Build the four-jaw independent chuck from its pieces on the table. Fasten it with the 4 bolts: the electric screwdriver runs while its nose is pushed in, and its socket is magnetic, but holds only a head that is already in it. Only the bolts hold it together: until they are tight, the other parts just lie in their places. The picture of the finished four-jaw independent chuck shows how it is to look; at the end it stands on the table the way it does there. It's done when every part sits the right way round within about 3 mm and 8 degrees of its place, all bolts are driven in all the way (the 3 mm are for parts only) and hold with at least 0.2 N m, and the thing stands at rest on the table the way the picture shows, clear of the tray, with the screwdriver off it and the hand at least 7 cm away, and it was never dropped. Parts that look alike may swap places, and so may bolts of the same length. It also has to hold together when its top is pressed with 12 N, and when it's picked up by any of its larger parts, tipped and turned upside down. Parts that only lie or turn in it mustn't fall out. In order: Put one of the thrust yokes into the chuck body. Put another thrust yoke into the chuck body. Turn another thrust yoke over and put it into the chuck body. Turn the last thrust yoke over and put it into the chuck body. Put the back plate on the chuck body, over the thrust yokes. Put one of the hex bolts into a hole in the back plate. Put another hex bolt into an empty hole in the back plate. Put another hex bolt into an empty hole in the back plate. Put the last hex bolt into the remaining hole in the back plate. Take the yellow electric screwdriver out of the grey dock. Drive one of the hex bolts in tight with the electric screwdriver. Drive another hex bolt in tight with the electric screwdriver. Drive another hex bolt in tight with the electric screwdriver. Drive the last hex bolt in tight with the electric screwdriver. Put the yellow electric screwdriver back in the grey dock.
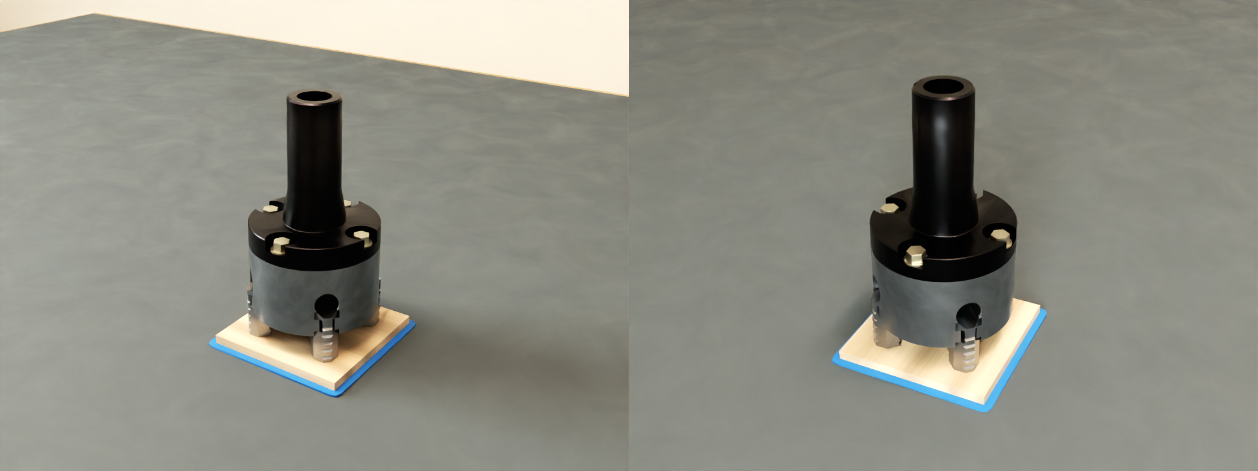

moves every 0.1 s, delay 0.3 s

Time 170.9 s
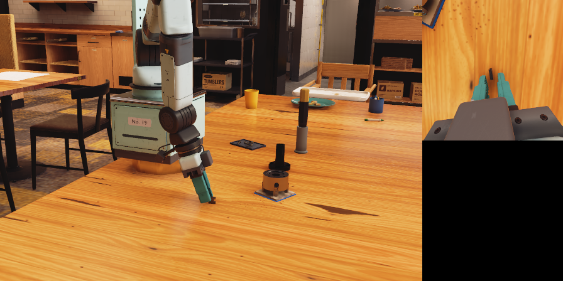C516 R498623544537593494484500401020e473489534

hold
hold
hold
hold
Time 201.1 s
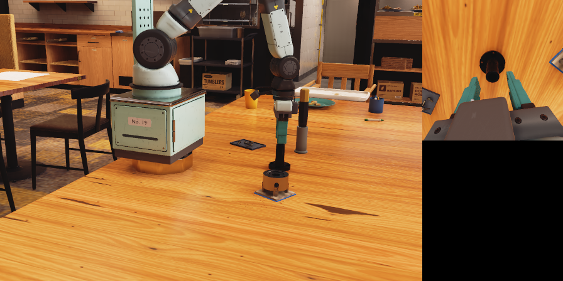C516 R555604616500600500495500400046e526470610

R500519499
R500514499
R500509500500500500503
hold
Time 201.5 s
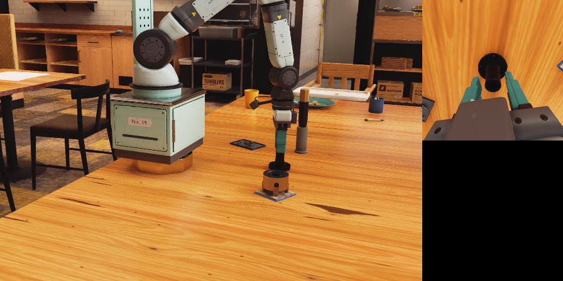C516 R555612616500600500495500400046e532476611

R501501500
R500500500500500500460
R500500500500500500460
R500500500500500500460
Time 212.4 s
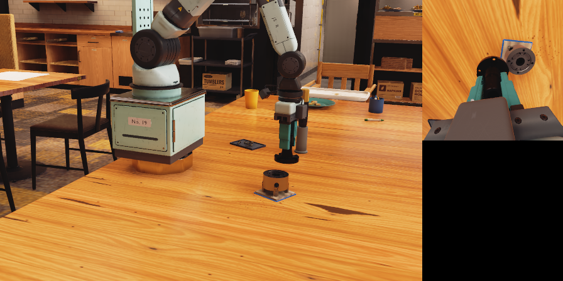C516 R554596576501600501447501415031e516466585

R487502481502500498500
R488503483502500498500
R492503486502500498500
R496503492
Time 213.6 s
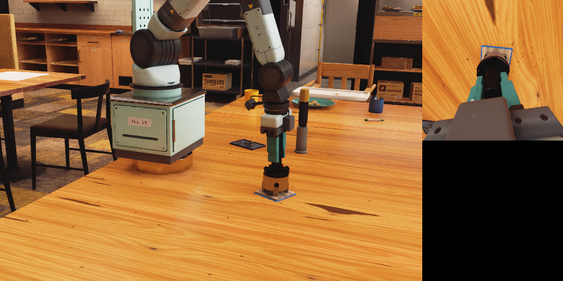C516 R545601562506600506447508416031e509469570

R498501499
R498501499
hold
R498502498
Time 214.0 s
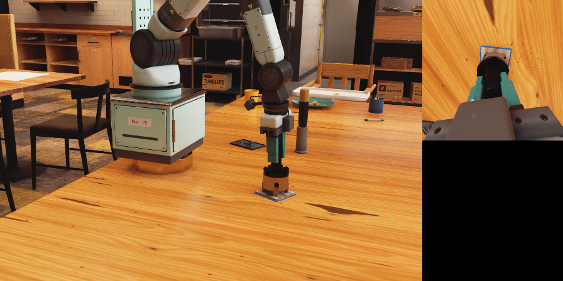C516 R545601561506600506447508416031e509468570

R498502498499501501500
R499502499498502503500
R500503500497503504500
R501503500496504505500
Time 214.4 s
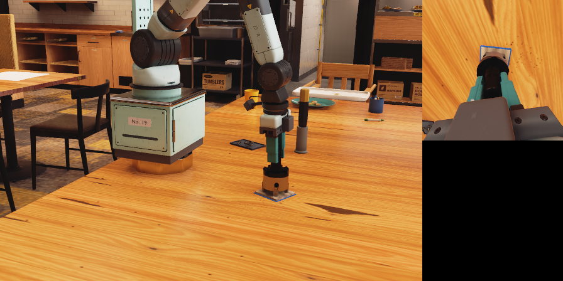C516 R545601561506600506447509416031e509468570

R501503501496502504500
R501503501497498502500
R501503500499495501500
R500503500500493500500
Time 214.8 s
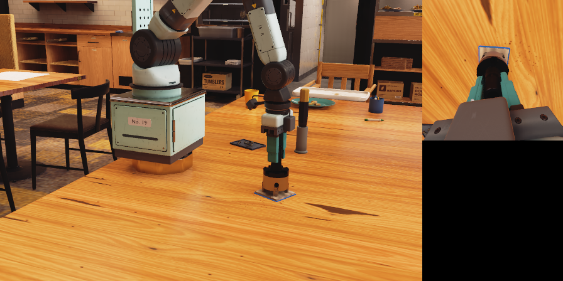C516 R545601562501600502444502417031e513468576

R500502500500494500500
R500502501500497500500
hold
hold
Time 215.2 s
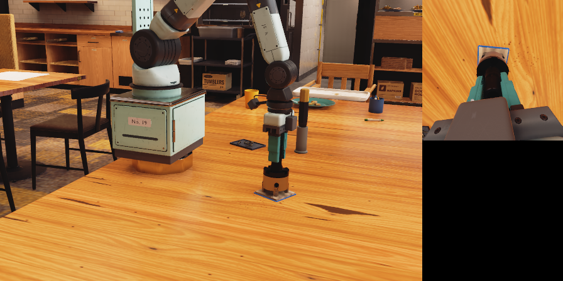C516 R545601562500600500449500414031e514468576

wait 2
R500502500500499500500
R500502500500496500500
R500502500500492500500
R500501500500487500500
R500501500500483500500
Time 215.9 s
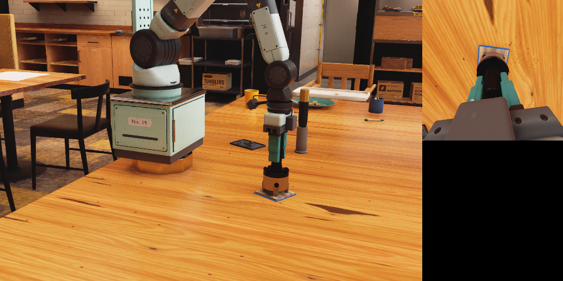C516 R545601562500600500451500413031e514468576

R500501500500481500500
R500501500500481500500
R500501500500481500500
R500501500500481500500
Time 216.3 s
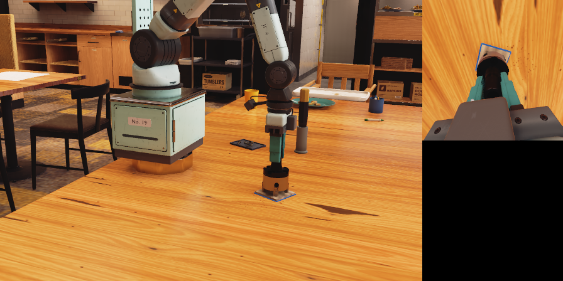C516 R545601562500600500470500404031e513469574

R500501500500481500500
R500500500500481500500
R500500500500481500500
R500500500500481500500
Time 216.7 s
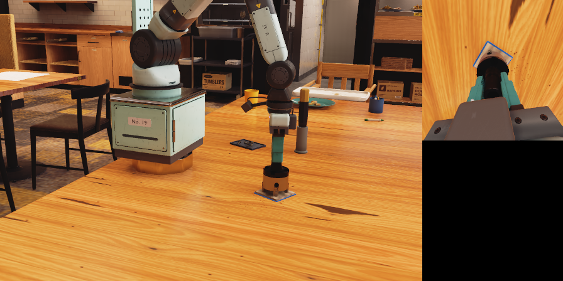C516 R545601562500600500498500400031e511469572

R500500500500481500500
R500500500500481500500
R500500500500482500500
R500500500500482500500
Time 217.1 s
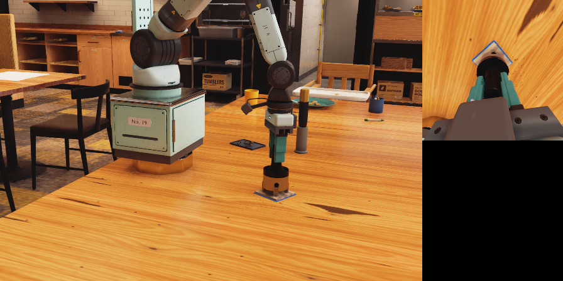C516 R545601562500600500527500404031e510469570

R500500500500481500500
R500500500500481500500
R500500499500481500500
R500501499500482500500
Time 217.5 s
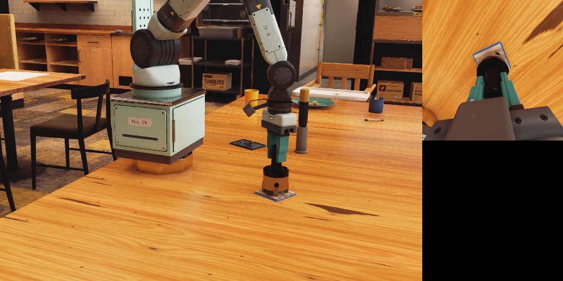C516 R545601562500600500553500415031e508470567

R500501499500484500500
R500501500500486500500
R500501500500489500500
R500501500500491500500e498503495
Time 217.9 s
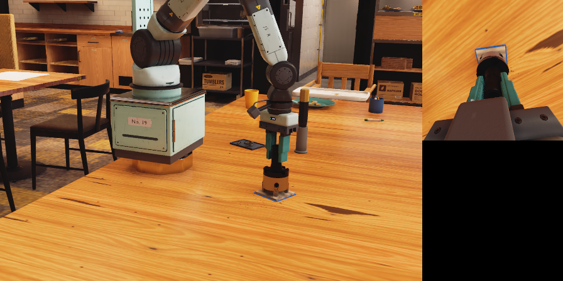C516 R545601562500600500574500433031e507471565

R500502500500492500500
R500501500500494500500
R500501500500495499500
R500501500500496499500
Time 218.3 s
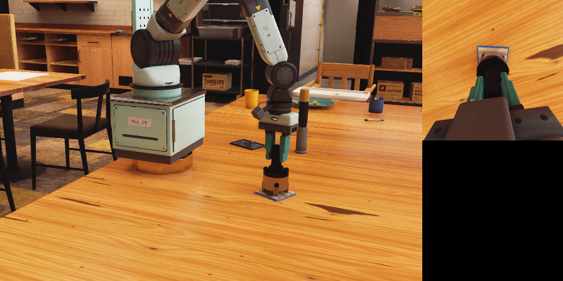C516 R545601562500600500584500446031e506471563

hold
hold
hold
hold
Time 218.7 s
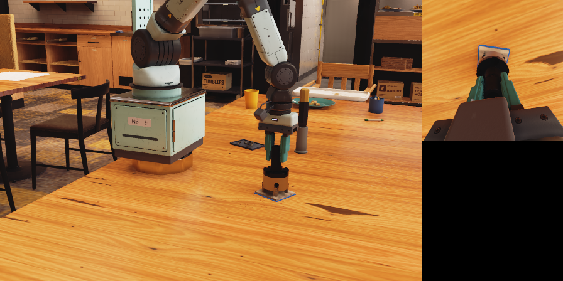C516 R545602562500600500588500452031e505472562

hold
hold
R500500500499501500500
R500500500499503500500
hold
R500502500500501500525
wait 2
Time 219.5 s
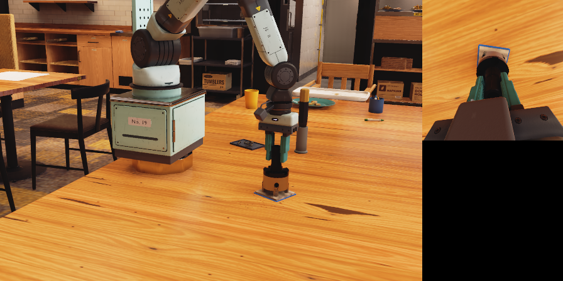C516 R545602562500600499587500451031e506471563

hold
hold
hold
hold
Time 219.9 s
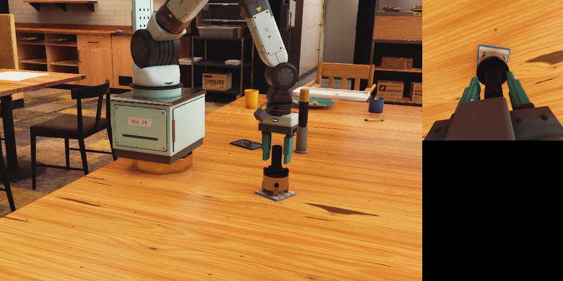C516 R545602562500600499587500450056e506472563

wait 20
R500500500500500500504
R500497500
R500493500500500500503
R500487500
R501481501
R501477501
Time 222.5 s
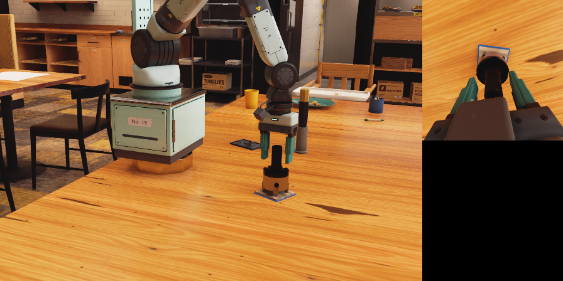C516 R545601562500600499587500450060e505471563

R500476500
R499481499501500500504
R499488500
R500495501
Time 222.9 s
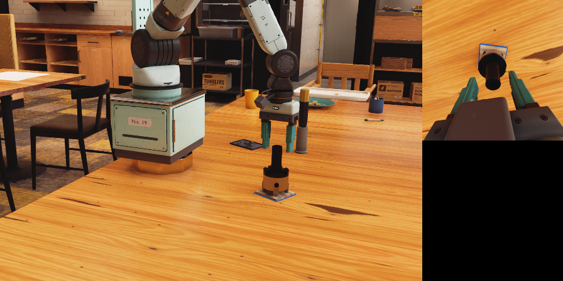C516 R545591562500600499587500450059e499465565

hold
R501500500500500500497
hold
R500500500
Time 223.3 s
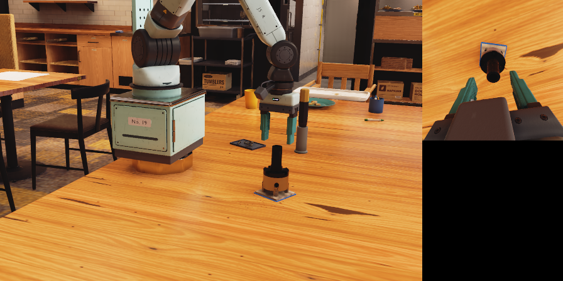C516 R545588562500600500587500450063e497464565

hold
hold
hold
hold
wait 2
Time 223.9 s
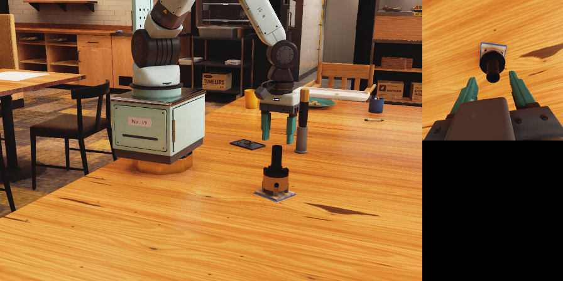C516 R545588562500600500587500450060e497464565

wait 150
R499500500500500500491
R499501501
R498502502500500500474
R497503503
R497502503500500500479
R497502503
R497502503499500500480
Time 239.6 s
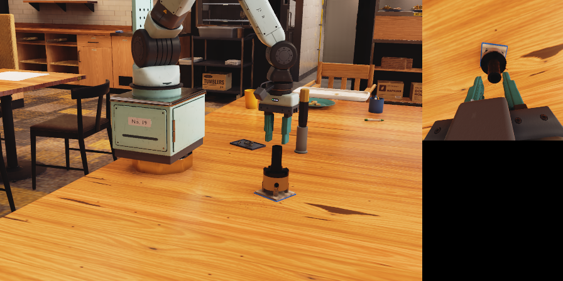C516 R544589563500600500587500450034e497464566

R497503503
R497503502
R498504501
R499505501
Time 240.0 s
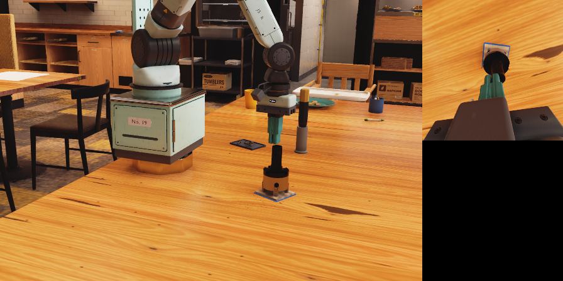C516 R543590564500600499587499450000e498463567

R499506501
R499505501
R498507501
R497509501
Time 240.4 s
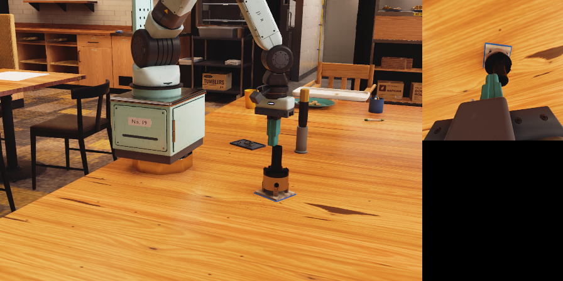C516 R543591565500600499587499450000e499464567

R497510501
R497511501
hold
hold
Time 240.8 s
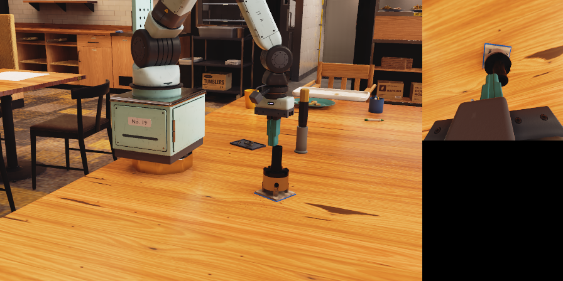C516 R543591565501600499587498450000e499463567

hold
hold
hold
hold
hold
R496511501
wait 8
R496511501
hold
R496511502
hold
R496512502
hold
hold
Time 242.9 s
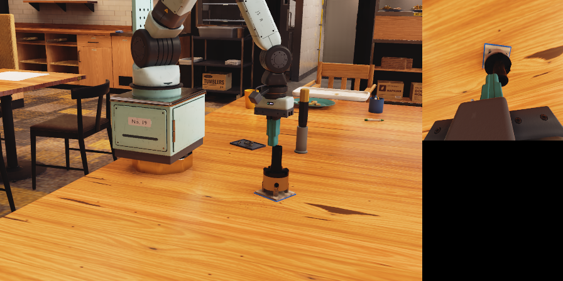C516 R543592565502600498587498450000e499463568

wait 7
R496511501
R497508501
R497505501
R498502500
R499498500501500501514
R501496499501500501500
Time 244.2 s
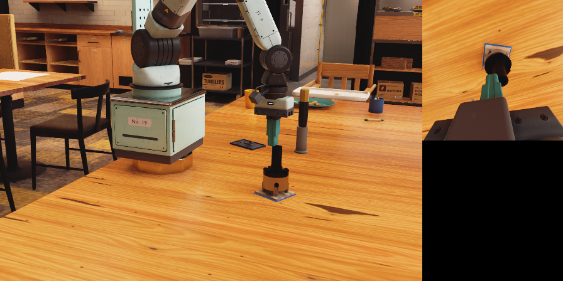C516 R543592565501600498587498450000e499463568

R504495498500500501532
R504496497
R503497496500500500539
R503498496
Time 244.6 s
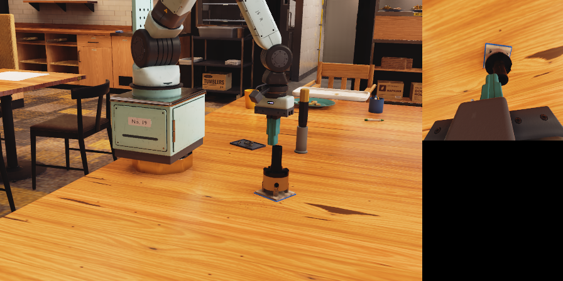C516 R543590565500600499587500450004e498463567

R503498496500500500520
R503497496
R503498497
R502499498
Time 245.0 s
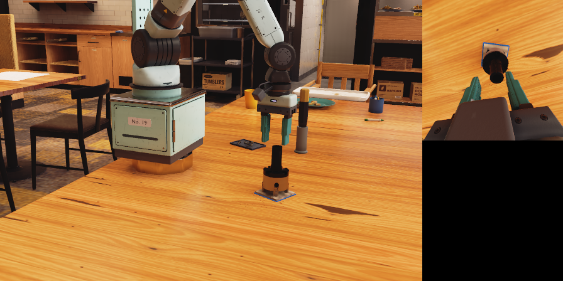C516 R544589563500600499587500450057e498464566

hold
R500500500
hold
hold
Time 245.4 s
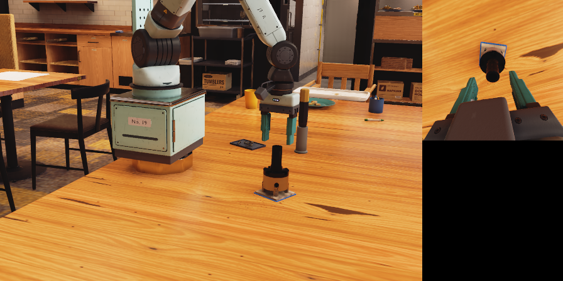C516 R545589562500600499587500450060e498464566

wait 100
R500500503500499500500
R499499508
R498499517501497499500
R496498528501495499500
R494498539501493500503
R493499546502492500500
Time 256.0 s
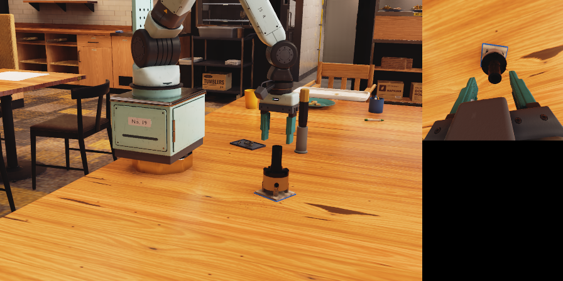C516 R545588566500600500588500452060e498463567

R493500551502492499496
R493501551502492499500
R492503551502492500491
R492505554502491500500
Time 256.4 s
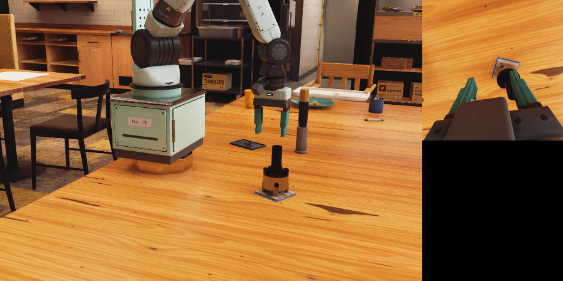C516 R542588585501600502593500463063e500459577

R493507553502491499497
R493509553502491499500e519503529
R493511551502491500497
R493511550502492500500
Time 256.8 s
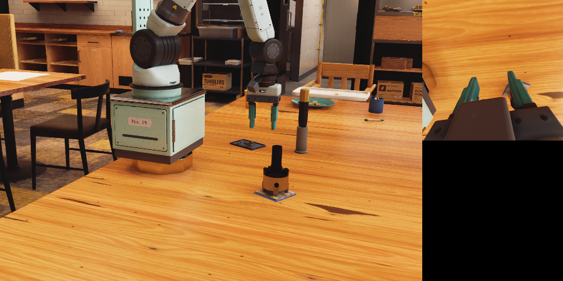C516 R538590608502600504597500475051e507457589

R492512551502492500497
R492512550502492500500
R492512552502492500500
R493514551502492500500
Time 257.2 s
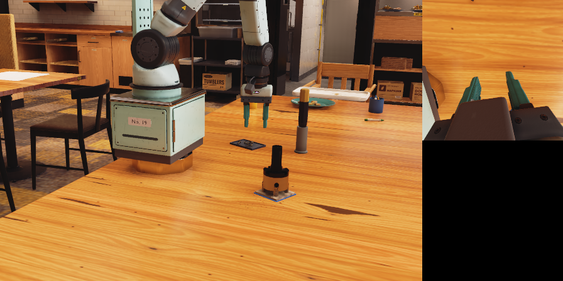C516 R535595631501600507599500488045e515460605

R493517550502491500496
R494518548502491500500
R494519548502492500500
R494520548502492500500
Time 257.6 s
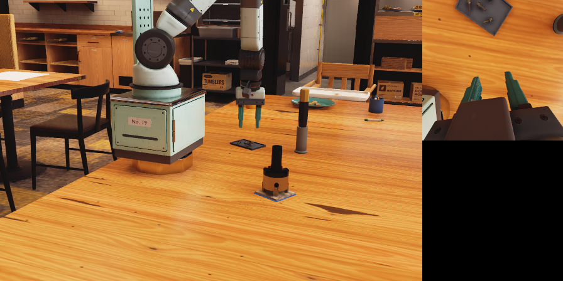C516 R531601653500600510600500501041e520465626

R494521546502493500500
R494522542502493500500
R494521537502494500503
R495519529501495499500
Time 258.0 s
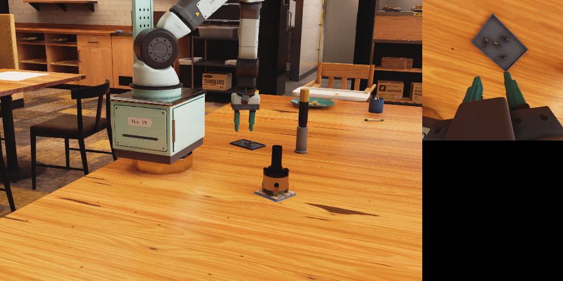C516 R528610674498599512599500513041e523474644

R497515519
R499508509501499500496
R500504503
hold
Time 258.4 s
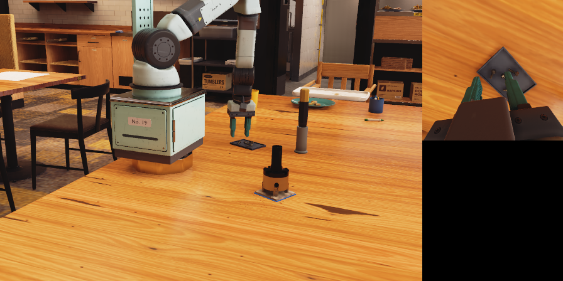C516 R526619687498599513598500520044e522482657

hold
hold
hold
hold
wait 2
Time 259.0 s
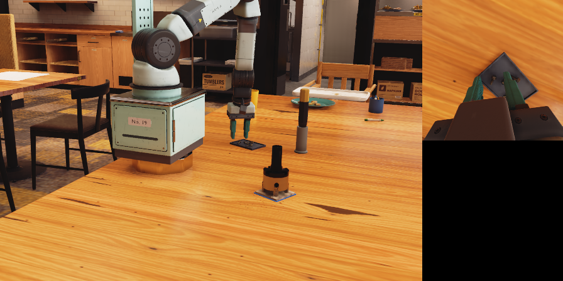C516 R526620688497599514598500520040e523483657

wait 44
R500499500498499500500
R501498500496497499500
R501497500493495498500
R501495500490493498500
R501494500488492497500
R502494500487491495500
R502495501486490495500
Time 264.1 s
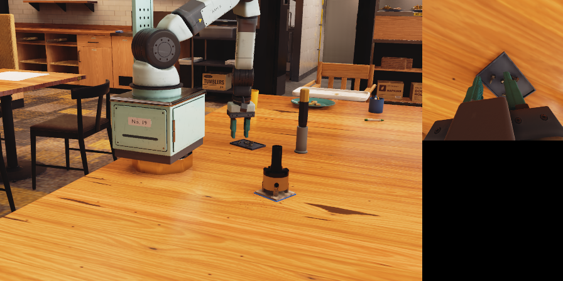C516 R526619688498600506597500526040e522483658

R502496501485490494500
R501497500486490494500
R501497500487490493500
R501498501487490493500
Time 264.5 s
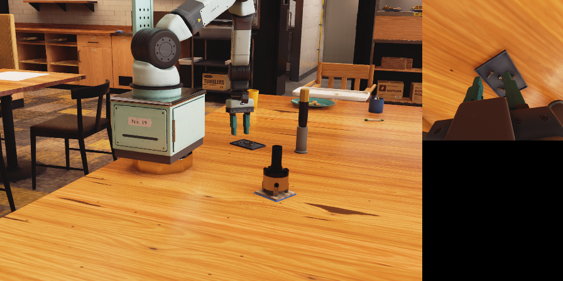C516 R527616688506599486592500539040e517483666

R502498501487490492500
R502498500487490492500
R501499500487490491500
R501501500489491491500
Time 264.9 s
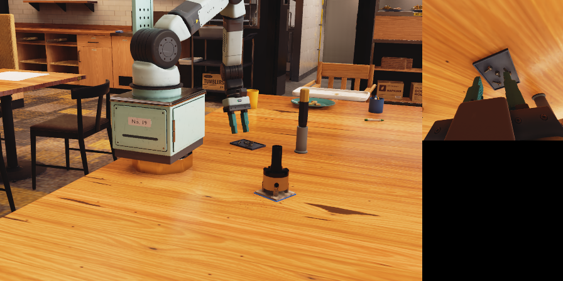C516 R528615688519593469585500553040e510486675

R501502501490491491500
R502504501492493493500
R501507500494495495500
R500506500
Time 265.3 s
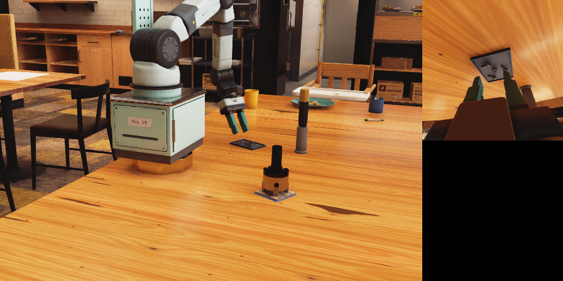C516 R528615688536583457576500564040e501491685

R500505499
hold
R500501500
hold
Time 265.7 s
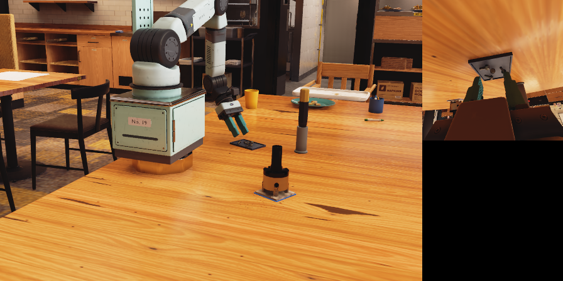C516 R529617688544577454572500569040e499495688

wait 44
R500500500500500500497
R500500499499500499507
R502501498499500499490
R504502496499500499491
R506503494498501499484
